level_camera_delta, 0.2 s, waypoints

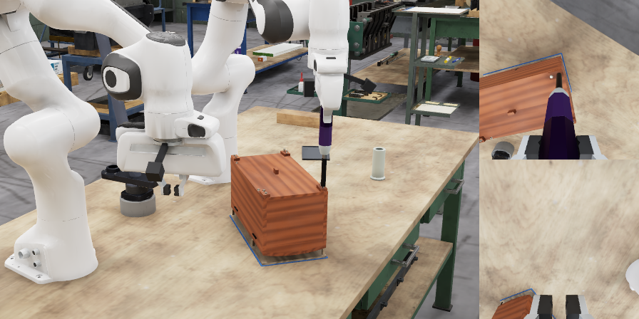R -129 457 1205, 0 100 0, -98 0 20, 11. L 194 400 1522, 0 100 0, -1 0 -100, 28. Camera 757, 0 32 95, 100 1 0

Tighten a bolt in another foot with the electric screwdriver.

R500500500499498500500 L500502500500501500489
